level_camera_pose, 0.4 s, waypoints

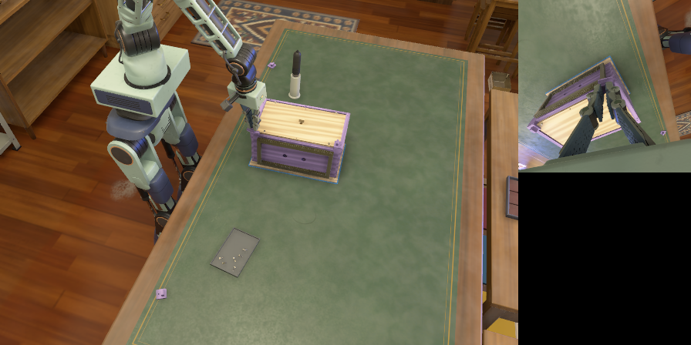R -24 1009 1033, 10 98 15, -86 1 50, 7. Base. Camera 2000, 0 77 64, 100 1 0
R494752508510598515414501550007 B500500500

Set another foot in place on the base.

R504752542506598519405500532000
